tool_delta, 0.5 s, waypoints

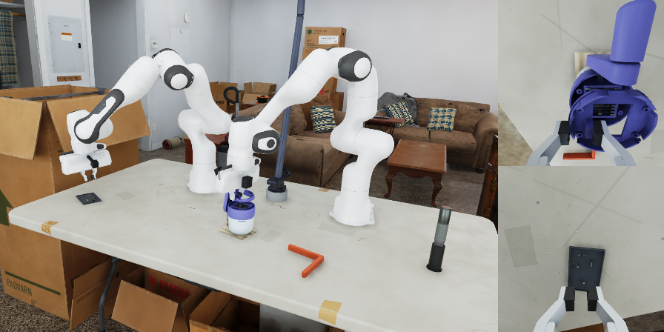R -665 550 1591, 16 99 -7, -74 7 -67, 14. L -24 501 1312, -5 100 4, 62 0 78, 24. Camera 662, 1 28 96, 100 -4 0

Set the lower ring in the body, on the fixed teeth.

R472520560492483505500 L500500500500500500490
